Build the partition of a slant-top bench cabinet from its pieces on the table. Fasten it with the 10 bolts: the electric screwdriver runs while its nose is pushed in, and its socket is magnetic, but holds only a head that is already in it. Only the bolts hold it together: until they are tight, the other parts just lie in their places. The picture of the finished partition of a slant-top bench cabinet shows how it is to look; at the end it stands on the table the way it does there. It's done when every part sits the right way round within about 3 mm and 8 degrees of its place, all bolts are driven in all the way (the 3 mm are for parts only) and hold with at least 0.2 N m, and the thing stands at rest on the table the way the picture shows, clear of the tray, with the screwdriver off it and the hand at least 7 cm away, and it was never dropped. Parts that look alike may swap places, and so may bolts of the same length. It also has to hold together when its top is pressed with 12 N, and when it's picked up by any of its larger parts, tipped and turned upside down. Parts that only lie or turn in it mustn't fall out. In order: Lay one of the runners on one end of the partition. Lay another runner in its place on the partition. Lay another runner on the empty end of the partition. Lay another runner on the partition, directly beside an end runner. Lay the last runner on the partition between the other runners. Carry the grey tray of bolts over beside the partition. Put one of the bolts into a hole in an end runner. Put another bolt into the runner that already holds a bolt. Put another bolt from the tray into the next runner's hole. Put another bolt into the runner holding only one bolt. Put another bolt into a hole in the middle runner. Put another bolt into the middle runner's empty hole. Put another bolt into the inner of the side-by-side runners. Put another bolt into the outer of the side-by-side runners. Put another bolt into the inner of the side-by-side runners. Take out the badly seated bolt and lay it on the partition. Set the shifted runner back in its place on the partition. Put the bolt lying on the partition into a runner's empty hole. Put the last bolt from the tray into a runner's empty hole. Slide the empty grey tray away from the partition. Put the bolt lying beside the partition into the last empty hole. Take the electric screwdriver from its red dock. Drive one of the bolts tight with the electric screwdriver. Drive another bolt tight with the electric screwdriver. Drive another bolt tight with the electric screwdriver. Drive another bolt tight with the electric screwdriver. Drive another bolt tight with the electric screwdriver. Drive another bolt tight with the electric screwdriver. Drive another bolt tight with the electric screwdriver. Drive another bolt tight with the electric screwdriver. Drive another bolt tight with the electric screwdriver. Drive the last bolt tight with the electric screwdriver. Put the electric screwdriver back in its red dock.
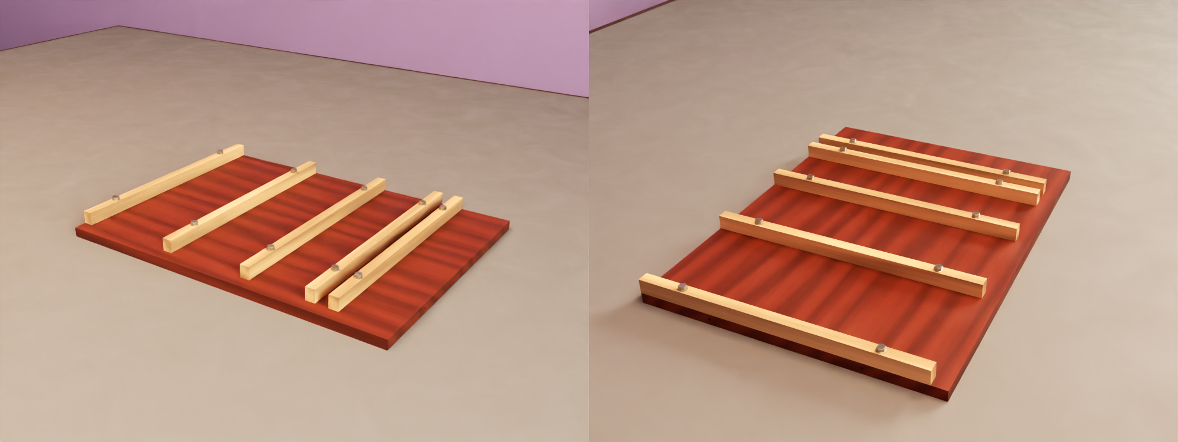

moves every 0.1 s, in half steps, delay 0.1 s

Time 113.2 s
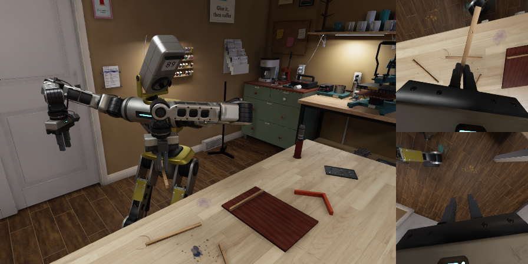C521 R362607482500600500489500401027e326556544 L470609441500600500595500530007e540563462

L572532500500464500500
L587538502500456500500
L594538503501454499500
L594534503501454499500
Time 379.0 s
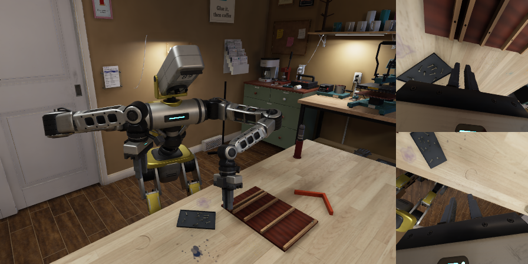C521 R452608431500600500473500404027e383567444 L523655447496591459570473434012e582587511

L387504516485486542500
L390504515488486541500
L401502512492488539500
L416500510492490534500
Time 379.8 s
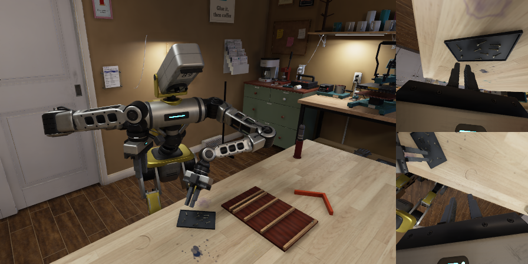C521 R452608431500600500473500404027e382566444 L490656451466577446585500447012e576603507

hold
hold
L500500500
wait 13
L499504497
L497508494
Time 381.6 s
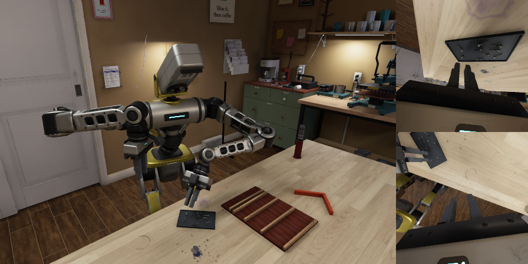C521 R452608431500600500473500404027e382567444 L490656451466577446584500446012e575604507

L494516490
L492522486
L490526485
L489526482
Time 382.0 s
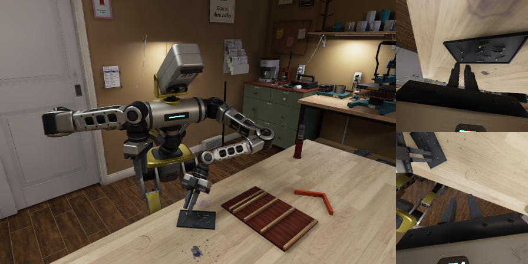C521 R452608431500600500473500404027e382567444 L489659448466577446584500446012e573607505

L489524482
L492520486499502502500
L493514492
L495510493500500500500
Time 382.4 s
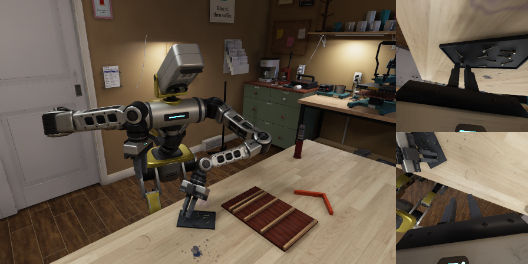C521 R452608431500600500473500404027e382567444 L487664445465576446584500446012e571609504

L497508494
L498506496
L497502498
hold
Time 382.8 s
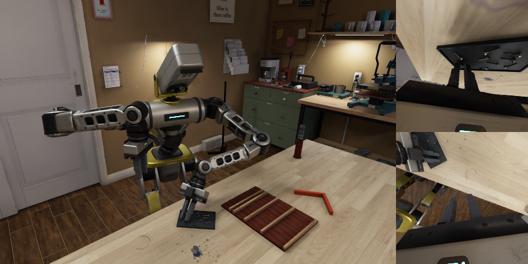C521 R452608431500600500473500404027e382567444 L486666444465577446584500446012e569610504

hold
L500500500500500500488
hold
hold
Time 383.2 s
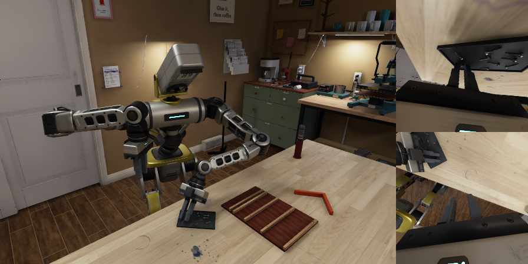C521 R452608431500600500473500404027e382567444 L485666444465576446584500446006e569610503

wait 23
L500494500
L502486501
L503474499e506478494
L506466497499502495500
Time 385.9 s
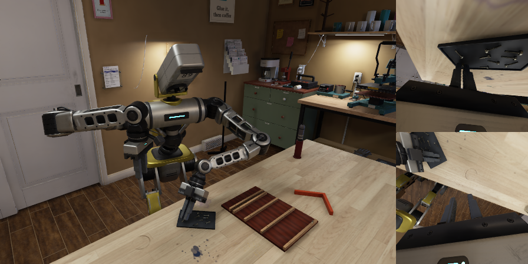C521 R452608431500600500473500404027e382567444 L486664444465577446584500446006e570608503

L525466493497508485500
L544468488495514476500
L567478479491522463500
L586488471491528451500
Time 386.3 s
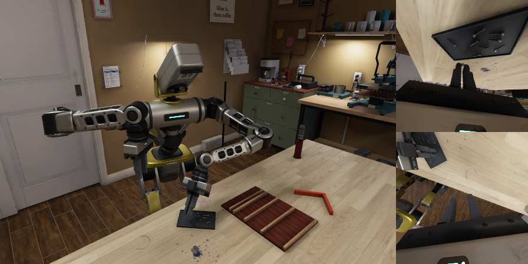C521 R452608431500600500473500404027e382567444 L491657442470578446580490441006e572601502

L595494467492532445500e513430498
L600494470493532443500
L602496471498534443500
L600498470502534441500
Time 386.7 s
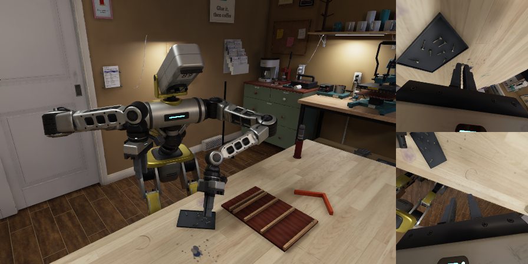C521 R452608431500600500473500404027e382567444 L511655436489583445555459427006e575587502

L599498469505534443500
L599494469508536442500e491454495
L602494466511536444500
L603494465514534443500
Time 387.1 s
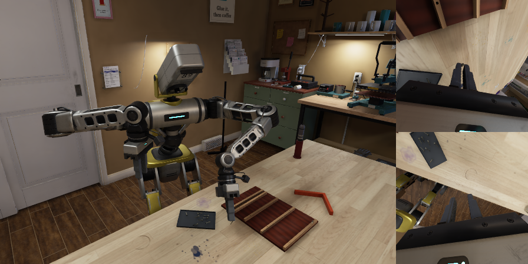C521 R452608431500600500473500404027e382567444 L533655429512584448512446416006e574577502

L602492466517534445500
L601488468520534445500e490490490
L601488468524532447500e493508492
L599492469527532449500e493518489
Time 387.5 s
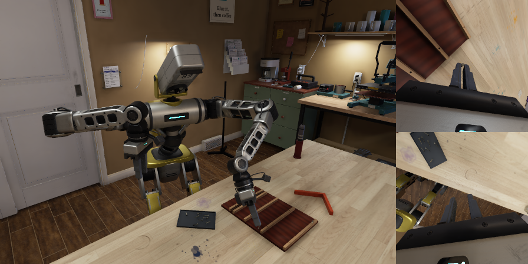C521 R452608431500600500473500404027e382567444 L556653421534581452470461413006e572572500

L588502472526528455500
L574506476521522464500e491526488
L550518485515516474500
L527522493509510484500
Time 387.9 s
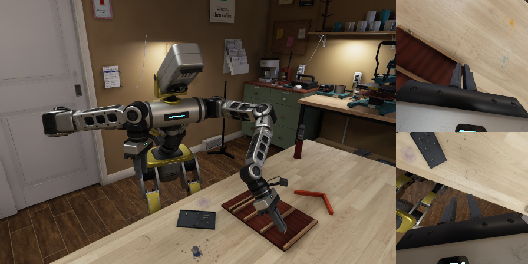C521 R452608431500600500473500404027e382567444 L575652415551575458444492418006e570576497

L511520497504504493500
L503518499
L498510499500500500500
hold
